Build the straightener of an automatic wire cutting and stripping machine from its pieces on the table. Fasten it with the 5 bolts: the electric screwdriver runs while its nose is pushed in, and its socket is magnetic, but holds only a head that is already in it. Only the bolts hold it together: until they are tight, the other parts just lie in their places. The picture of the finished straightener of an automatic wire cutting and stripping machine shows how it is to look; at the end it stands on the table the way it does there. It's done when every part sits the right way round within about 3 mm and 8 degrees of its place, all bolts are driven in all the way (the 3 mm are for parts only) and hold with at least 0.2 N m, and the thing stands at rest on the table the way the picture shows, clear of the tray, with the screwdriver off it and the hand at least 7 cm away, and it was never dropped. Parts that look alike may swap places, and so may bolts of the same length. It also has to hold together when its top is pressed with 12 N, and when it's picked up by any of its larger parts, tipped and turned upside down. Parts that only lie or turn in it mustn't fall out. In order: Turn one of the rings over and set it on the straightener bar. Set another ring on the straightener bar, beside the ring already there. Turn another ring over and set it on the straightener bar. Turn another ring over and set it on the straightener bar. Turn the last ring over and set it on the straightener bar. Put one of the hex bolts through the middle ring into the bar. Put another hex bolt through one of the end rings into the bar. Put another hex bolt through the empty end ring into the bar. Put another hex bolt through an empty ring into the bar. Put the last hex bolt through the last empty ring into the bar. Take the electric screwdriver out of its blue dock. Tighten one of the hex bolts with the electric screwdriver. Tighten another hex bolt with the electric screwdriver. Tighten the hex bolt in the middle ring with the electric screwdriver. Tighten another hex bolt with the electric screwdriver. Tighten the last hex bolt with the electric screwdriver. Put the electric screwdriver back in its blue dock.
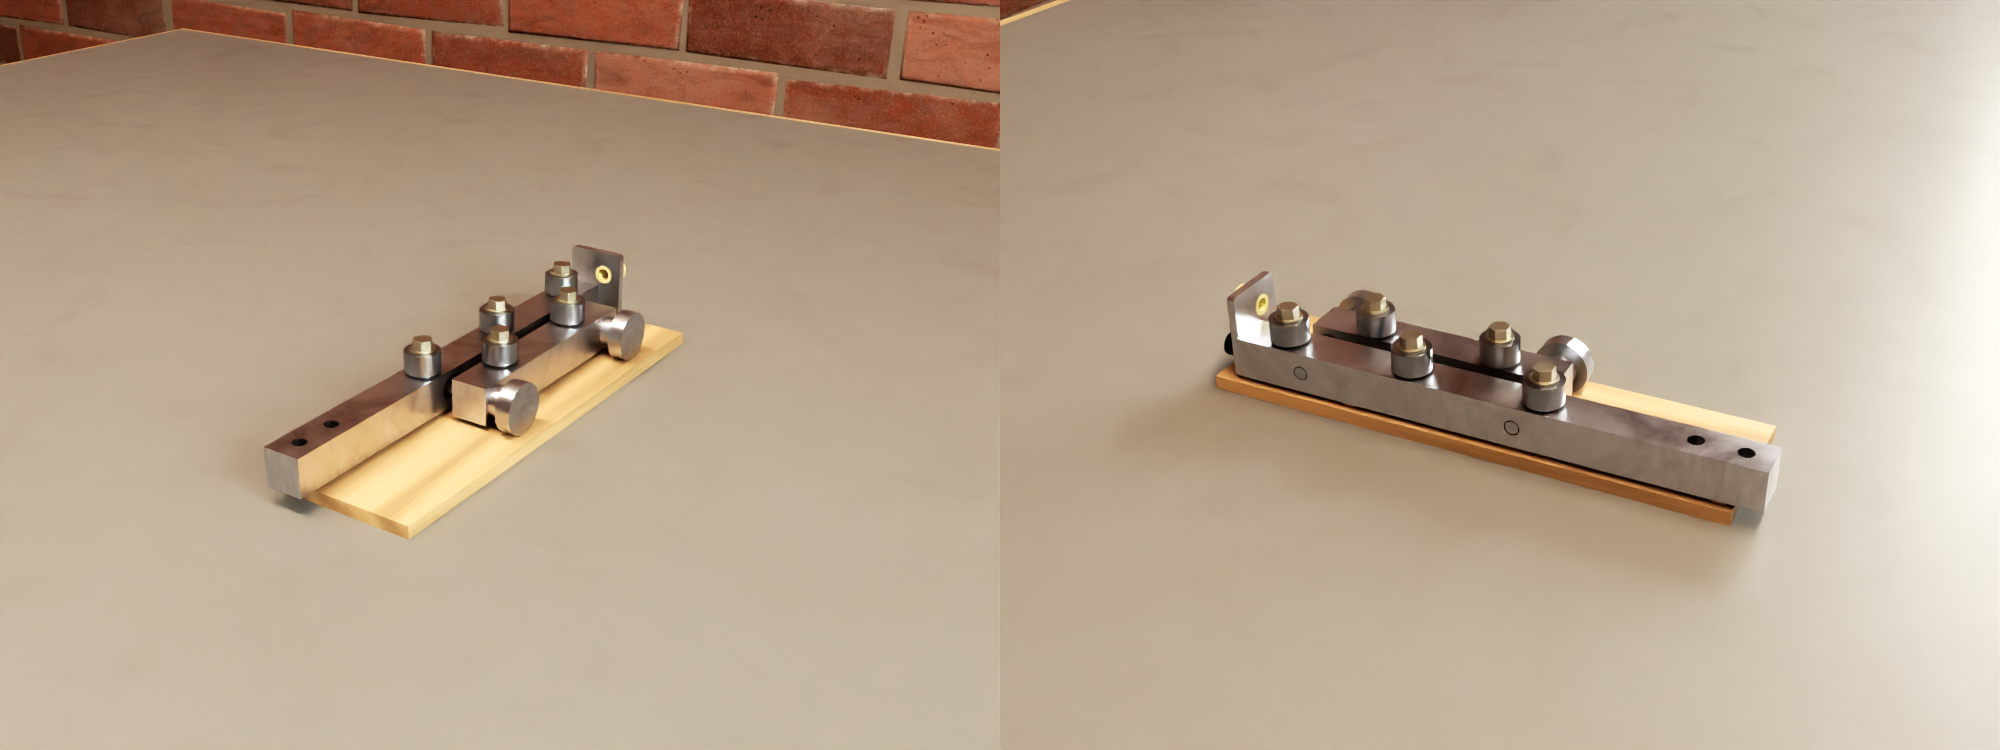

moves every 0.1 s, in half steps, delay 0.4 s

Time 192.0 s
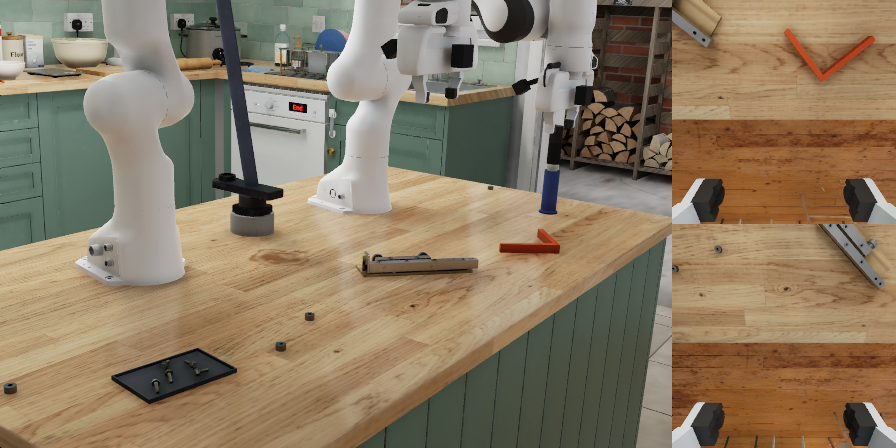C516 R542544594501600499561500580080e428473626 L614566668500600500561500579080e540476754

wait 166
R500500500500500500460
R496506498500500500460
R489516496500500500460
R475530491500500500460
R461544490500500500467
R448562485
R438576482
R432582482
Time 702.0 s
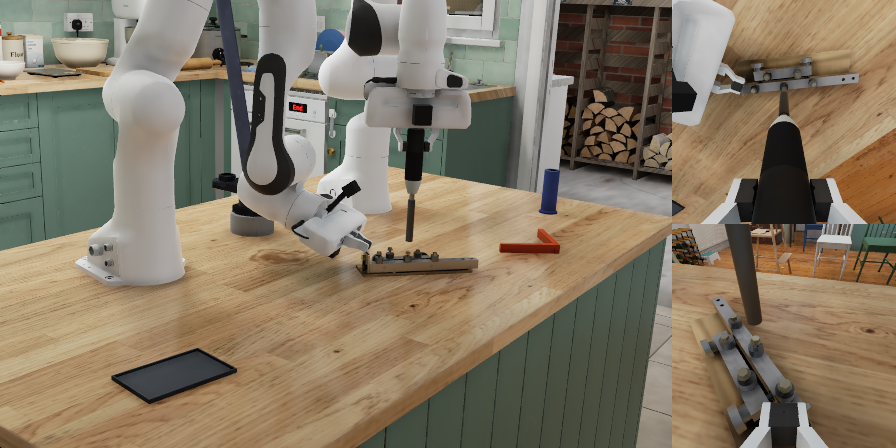C516 R520623642587533465462500407000e457488652 L539574641500600500599500512034e525475750

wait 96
L500502500
L501510502
L502516503
L501516502
L500512500
L498510501
L500508503
L498506501
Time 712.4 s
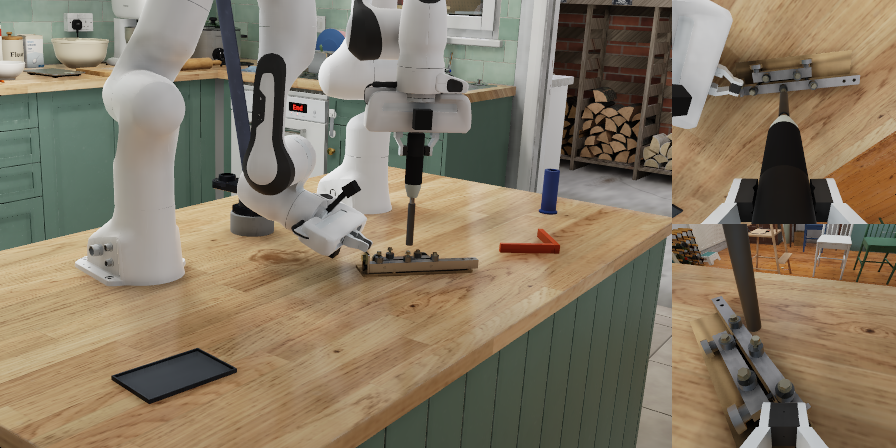C516 R520623642587533465462500407000e457488652 L540577641500600500599500512034e525475749

L500504500
hold
L500500500
L498500501
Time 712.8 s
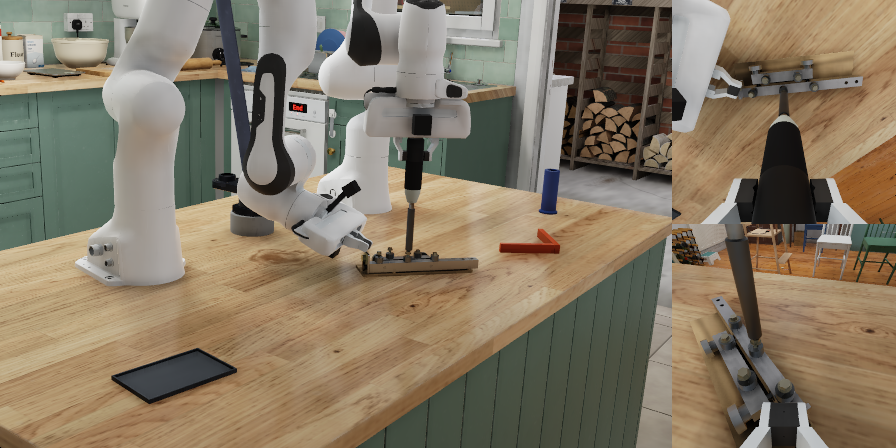C516 R520623642587533465462500407000e457488652 L539579642500600500599500512034e526475748

L498498504
L498498504
hold
L498502501
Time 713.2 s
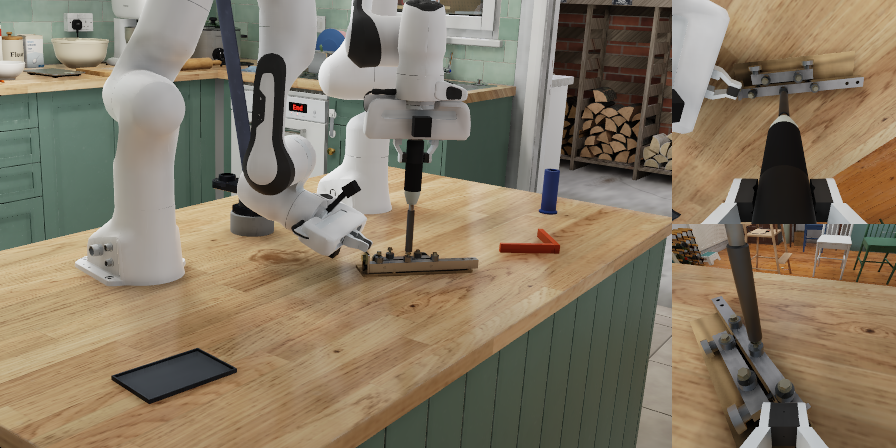C516 R520623642587533465462500407000e457488652 L539580642500600500599500512034e526475748

L500504500
L500506500
L500506500
hold
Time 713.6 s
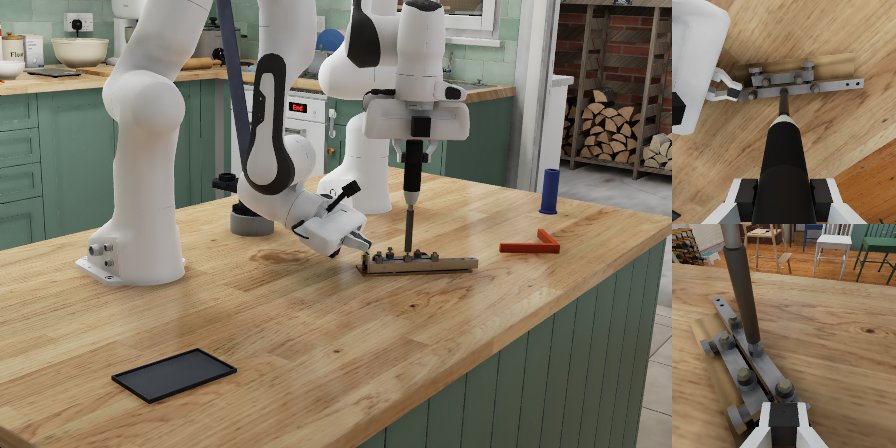C516 R520623642587533465462500407000e457488652 L539580642500600500599500512034e526475748

L500502500
L500500500
L500500500
hold
hold
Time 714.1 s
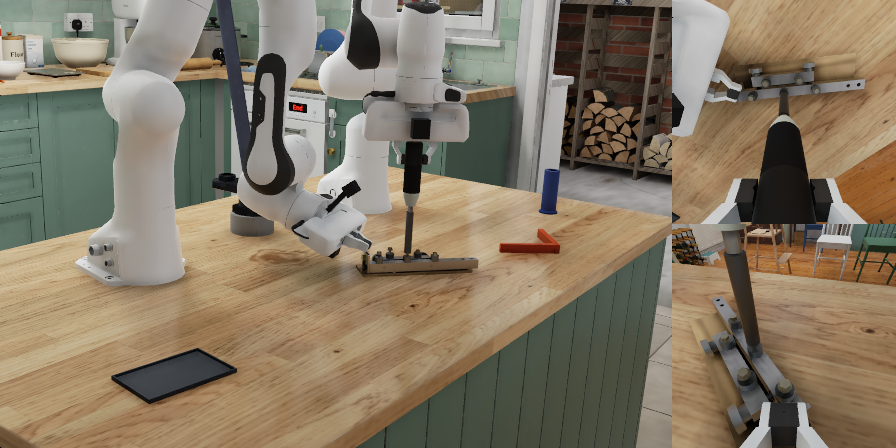C516 R520623642587533465462500407000e457488652 L539581642500600501599500512034e526475748

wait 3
L500502500
L500504500
L500506500
L500508500
L500508500
hold
hold
L500508500
hold
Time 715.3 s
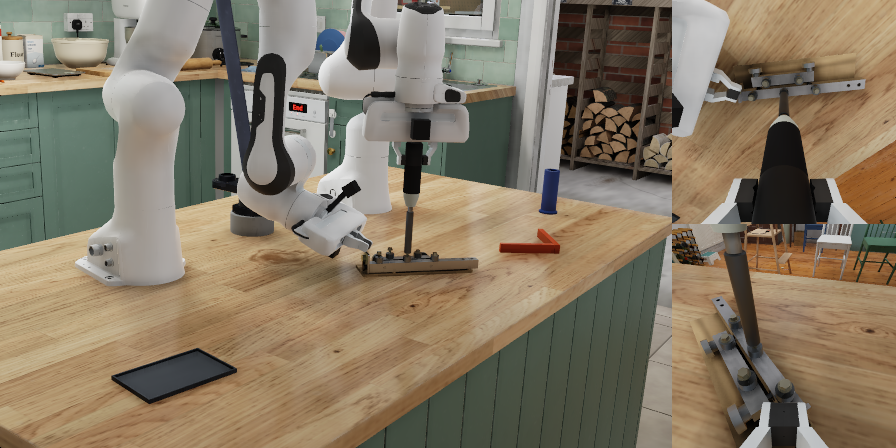C516 R520623642587533465462500407000e457488652 L539581642500600501599500512034e526476747

hold
hold
L500508500
hold
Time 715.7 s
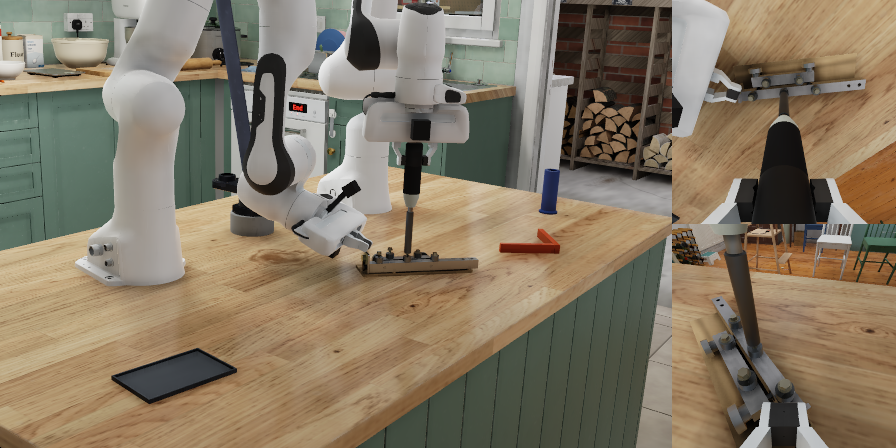C516 R520623642587533465462500407000e457488652 L539581642500600501599500512034e526476747

hold
L501508502
hold
L501508502
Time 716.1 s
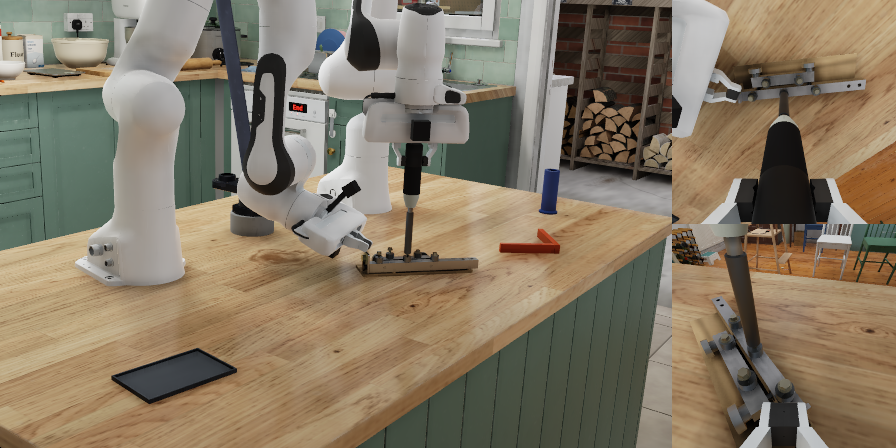C516 R520623642587533465462500407000e457488652 L539581642500600501599500512034e526476747

L500508500
hold
L500508500
hold
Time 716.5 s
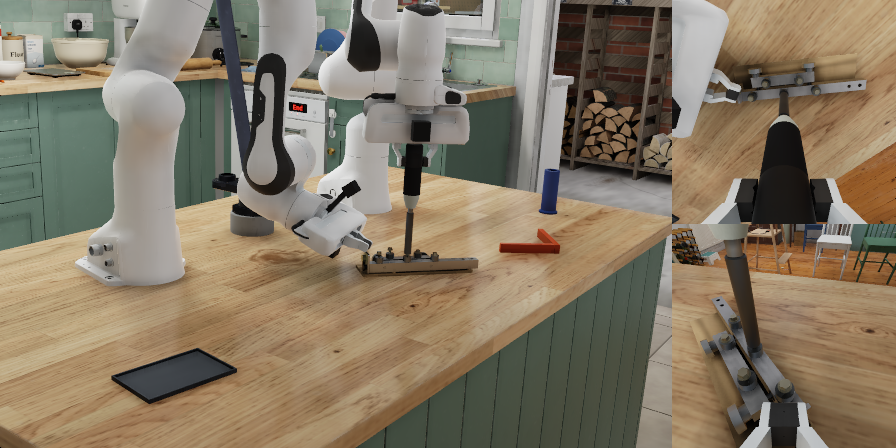C516 R520623642587533465462500407000e457488652 L539582642500600501599500512034e526476747

L500508500
hold
L500508500
hold
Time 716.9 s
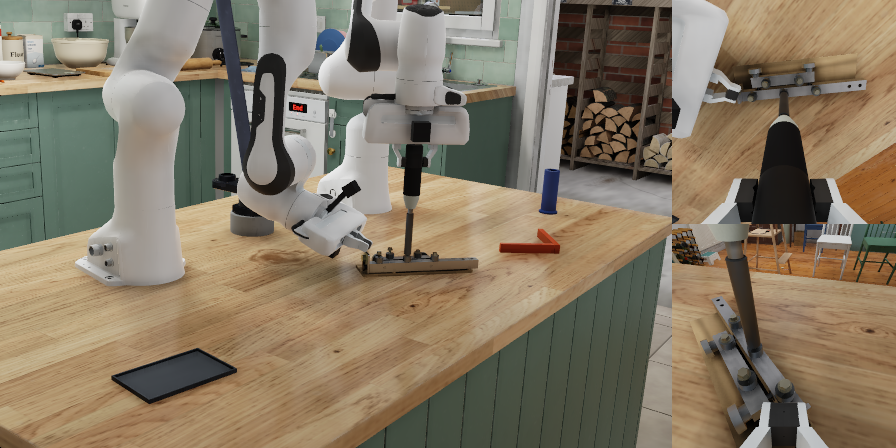C516 R520623642587533465462500407000e457488652 L539582642500600501599500512034e526476747

L498508501
hold
L501508502
L501510502
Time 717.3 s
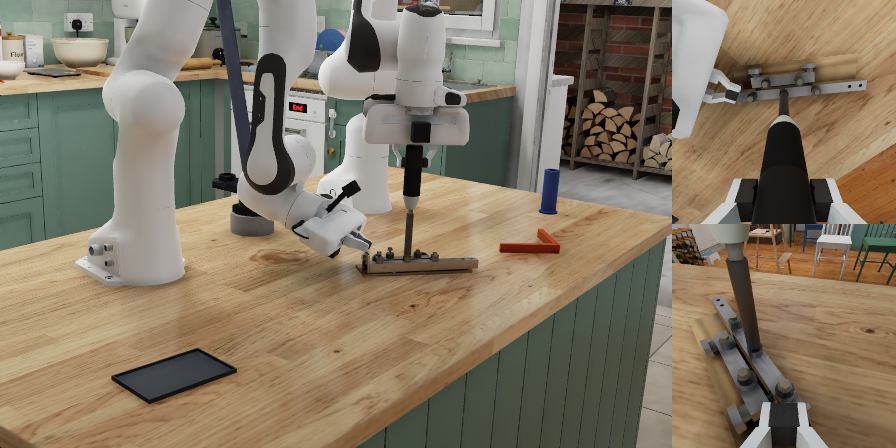C516 R520623642587533465462500407000e457488652 L539582642500600501599500512034e526476746

hold
hold
L500508500
L500510500
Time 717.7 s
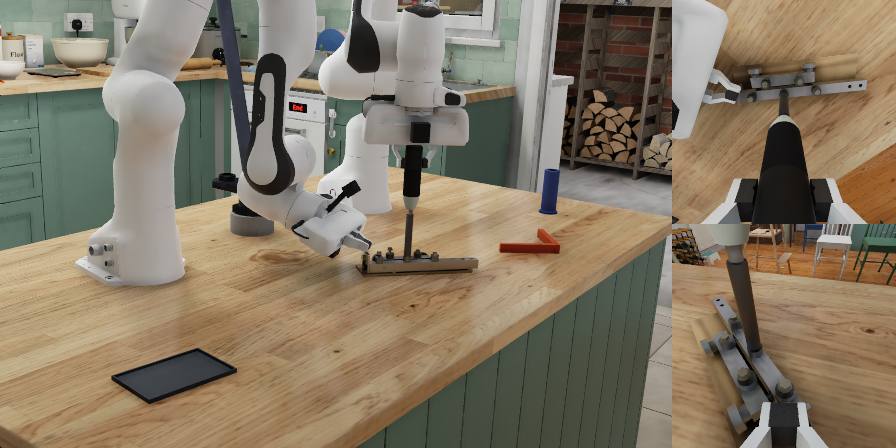C516 R520623642587533465462500407000e457488652 L539582642500600501599500512034e526476747

hold
hold
hold
hold
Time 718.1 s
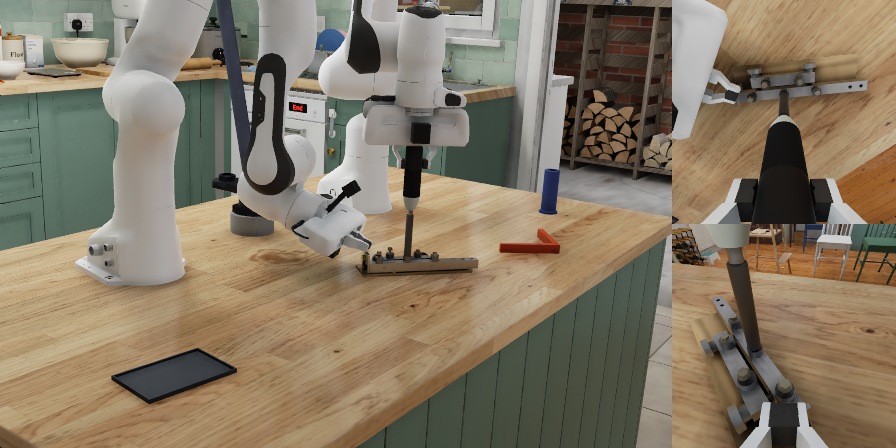C516 R520623642587533465462500407000e457488652 L539583642500600501599500512034e526476746

hold
hold
hold
hold
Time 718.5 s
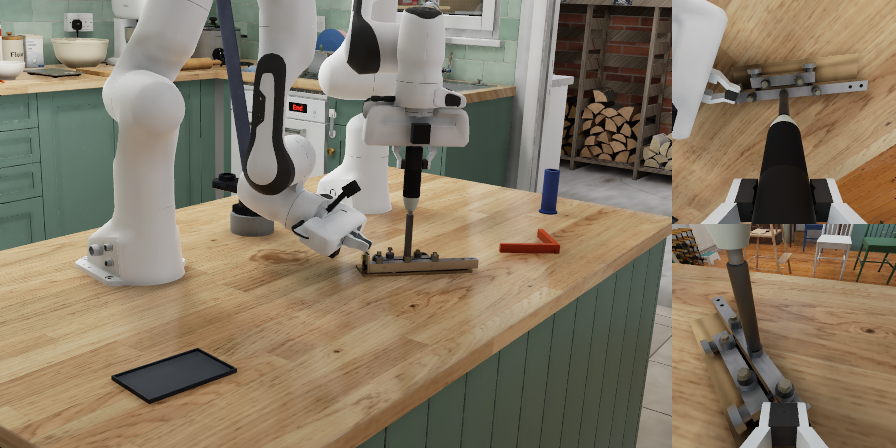C516 R520623642587533465462500407000e457488652 L539583642500600501599500512034e526476746

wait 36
Le509502498
hold
Le513502497
hold
Le514502499
hold
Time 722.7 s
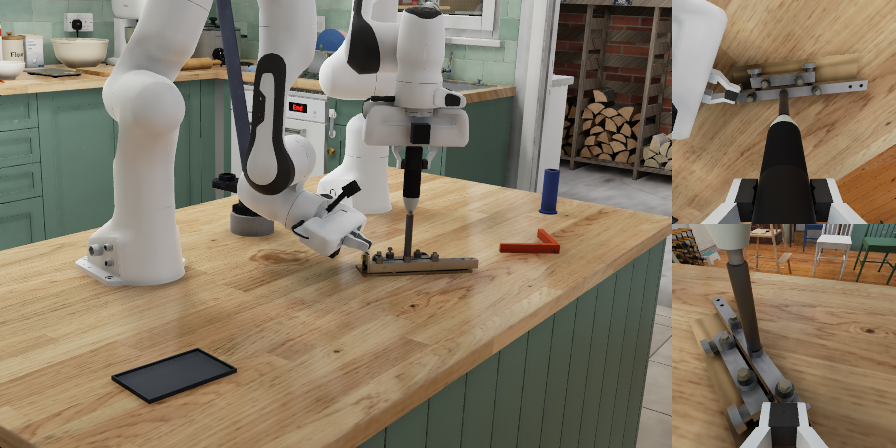C516 R520623642587533465462500407000e457488652 L539583642500600501599500512034e527476746

Le517502499
hold
Le523502500
hold
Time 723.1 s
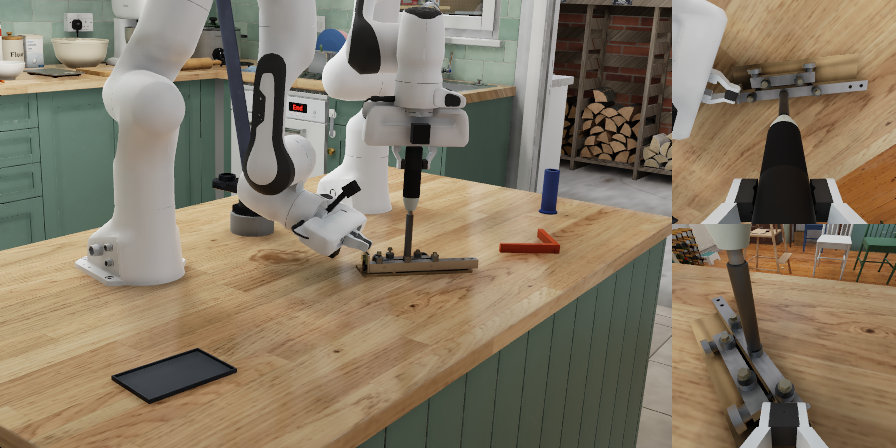C516 R520623642587533465462500407000e457488652 L539583642500600501599500512034e529476747

L501508502e528504501
Le533506500
Le540506502
Le544508501
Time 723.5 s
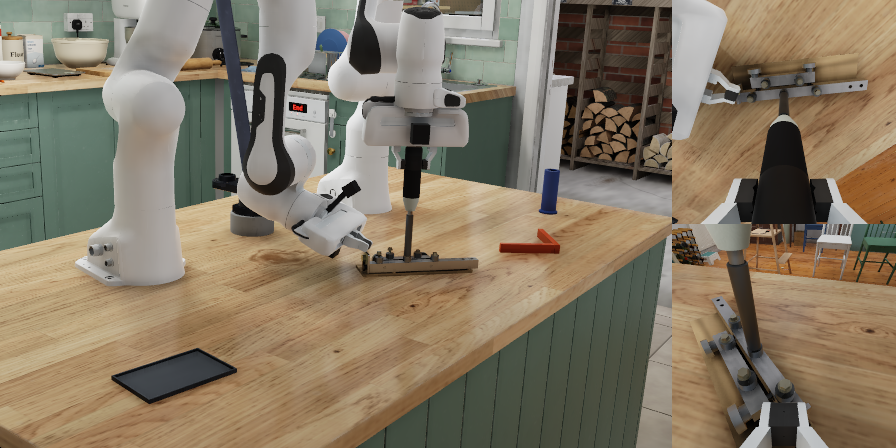C516 R520623642587533465462500407000e457488652 L539583642500600501599500512034e531476747

Le551512503
Le561516503
Le559518504
L503504500
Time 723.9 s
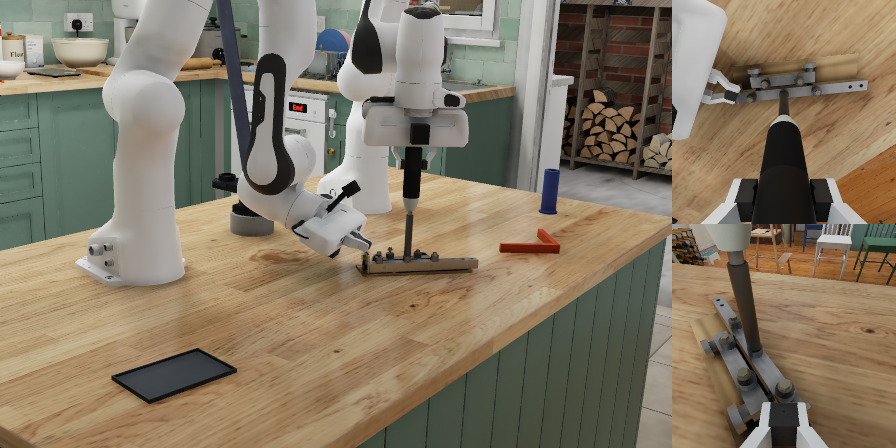C516 R520623642587533465462500407000e457488652 L539583642500600501599500512034e537477747

L503500500
L503496500
L500496500
L500494500
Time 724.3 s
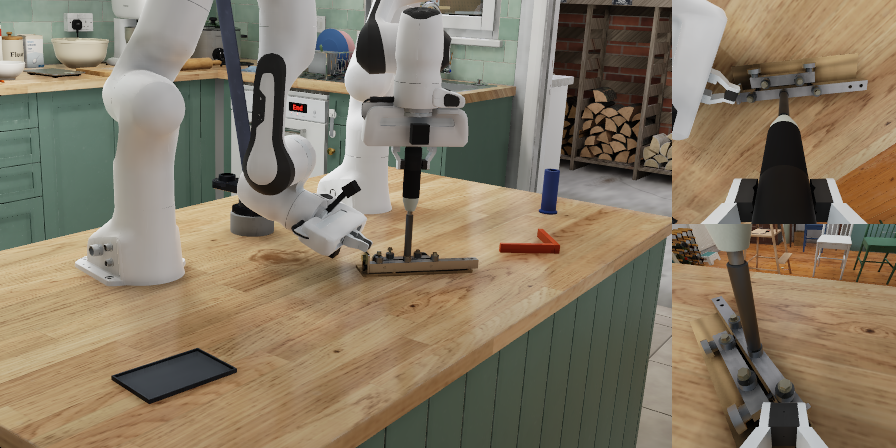C516 R520623642587533465462500407000e457488652 L539583642500600501599500512034e547479749

L500490500
L500482500
L498474501e491494512
L494472502
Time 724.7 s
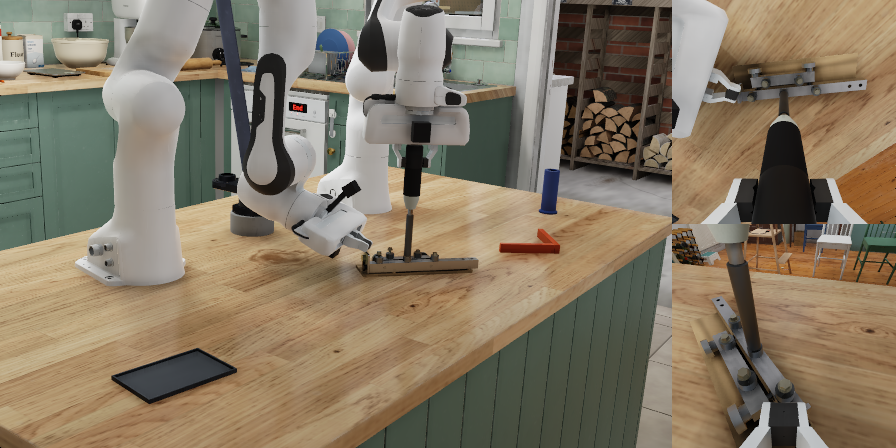C516 R520623642587533465462500407000e457488652 L539582642500600501599500512034e548479749

L491474502
L480476503500500500500
L473480508
L469486509e499496511
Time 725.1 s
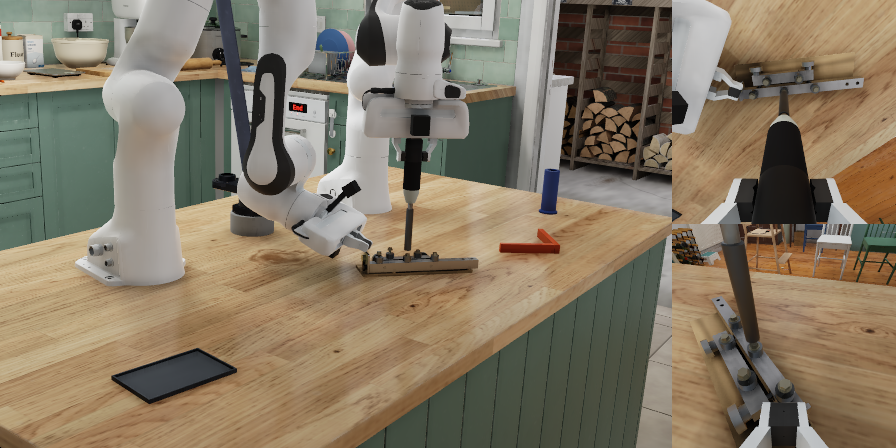C516 R520623642587533465462500407000e457488652 L539578643500600500599500512034e546478751

L475492507
L482498504
L490502503
hold
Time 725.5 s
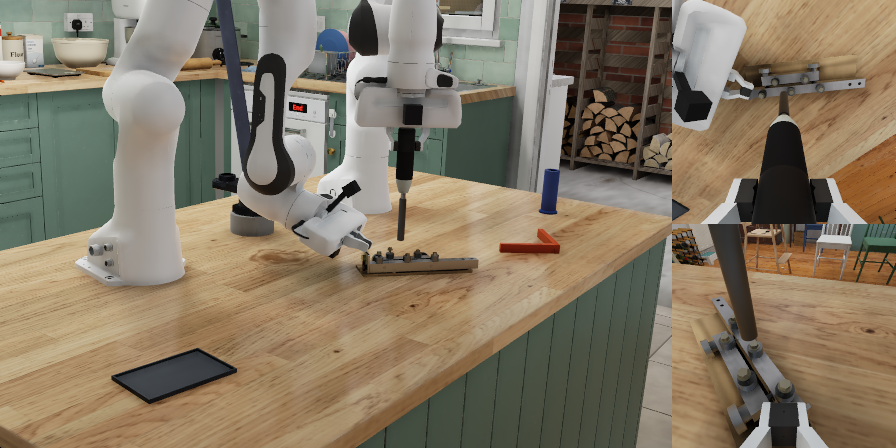C516 R520623642587533465462500407000e457488652 L533574644501600500599499512034e543476754

hold
hold
hold
hold
